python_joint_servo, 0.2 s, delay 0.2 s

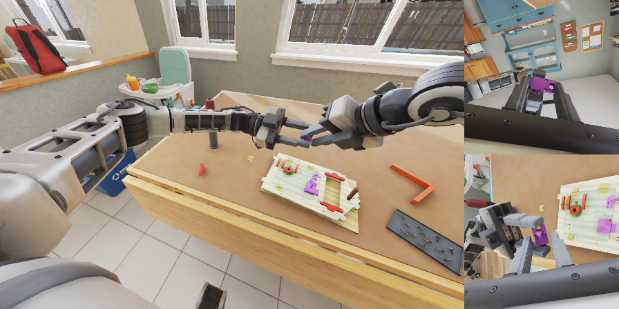R joints 102 45 -94 114 -96 51 73, 485 -53 240, 43 52 -74, 14 -85 -51, 30. L joints 80 28 -97 73 8 56 45, 494 -45 239, -16 -98 6, 89 -12 45, 40. Torso joints 349. Base. Head 20 42. Camera 119 28 469, 70 25 -67, 34 -94 0
right.servo_j([1.775, 0.793, -1.640, 1.982, -1.677, 0.886, 1.271])
right.gripper.move(0.030)
left.servo_j([1.400, 0.493, -1.687, 1.269, 0.146, 0.978, 0.787])
left.gripper.move(0.040)
torso.move(0.349)
base.move(0.000, 0.000, 0.000)
head.move(0.342, 0.732)

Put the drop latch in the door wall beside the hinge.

right.servo_j([1.773, 0.796, -1.638, 1.982, -1.668, 0.885, 1.256])
right.gripper.move(0.000)
left.gripper.move(0.030)
